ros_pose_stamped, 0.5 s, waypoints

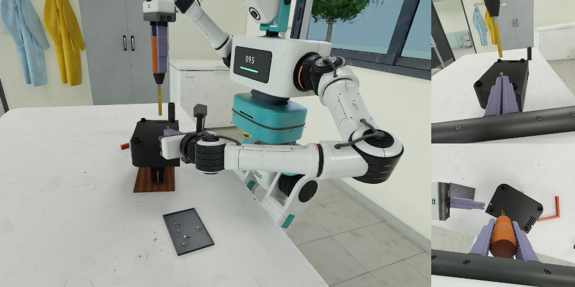R 452 -16 1148, 0 1 -100, 0 -100 -1, 36. L 454 69 974, 0 -98 -20, -100 0 1, 2. Base. Camera 676 717 1257, -46 -79 -41, -88 48 6
right_pose: {position: {x: 0.4519, y: -0.0159, z: 1.1476}, orientation: {x: -1.000, y: -0.002, z: -0.002, w: 0.003}}
right_gripper: {position: 0.0365}
left_pose: {position: {x: 0.4545, y: 0.0688, z: 0.9739}, orientation: {x: 0.549, y: -0.547, z: 0.445, w: 0.449}}
left_gripper: {position: 0.0017}
base: {forward: 0.0000, left: 0.0000, turn_left: 0.000}

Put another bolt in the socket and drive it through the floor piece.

right_pose: {position: {x: 0.4471, y: -0.0553, z: 1.1546}, orientation: {x: -1.000, y: -0.002, z: 0.000, w: 0.001}}
right_gripper: {position: 0.0004}
left_pose: {position: {x: 0.4549, y: -0.0314, z: 0.9723}, orientation: {x: 0.549, y: -0.546, z: 0.447, w: 0.447}}
left_gripper: {position: 0.0000}
